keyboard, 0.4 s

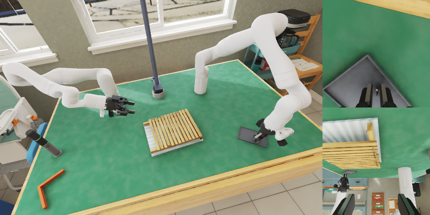R -234 605 595, 85 50 17, -20 0 98, 62. L 470 759 439, -3 100 8, -91 0 -42, 11. Camera 795, -7 72 69, 100 10 0

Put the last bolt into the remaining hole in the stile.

L> f7 s1
